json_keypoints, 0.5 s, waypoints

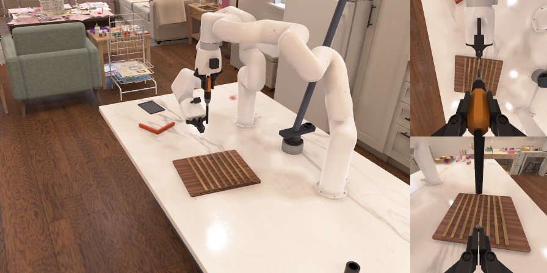R 409 -165 893, 0 91 -41, 100 0 0, 2. L 410 -106 1127, 1 -2 -100, -100 0 -1, 27. Camera 1141 1253 1740, -41 -77 -49, -89 46 2
{"right": {"points": [409.5, -274.8, 942.1, 398.5, -165.4, 892.8, 420.4, -165.4, 892.7]}, "left": {"points": [409.4, -103.5, 1247.0, 387.0, -105.6, 1126.8, 433.6, -105.8, 1127.2]}}

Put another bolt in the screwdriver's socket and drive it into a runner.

{"right": {"points": [409.7, -274.8, 942.0, 399.6, -165.3, 892.8, 419.6, -165.3, 892.7]}, "left": {"points": [411.2, -139.0, 1235.2, 401.5, -141.1, 1115.1, 422.7, -141.2, 1115.3]}}
